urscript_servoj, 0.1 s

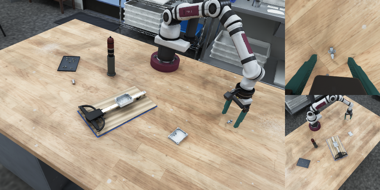R joints -59 58 70 -16 61 -96, 260 439 792, 0 0 -100, 65 76 0, 73. Camera 1030 378 1448, -68 -33 -66, -50 86 8
servoj([-1.0347, 1.0126, 1.2207, -0.2817, 1.0589, -1.6807])
rq_move(23)

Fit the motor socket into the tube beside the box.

servoj([-1.0403, 1.0007, 1.2225, -0.2880, 1.0709, -1.3296])
rq_move(0)
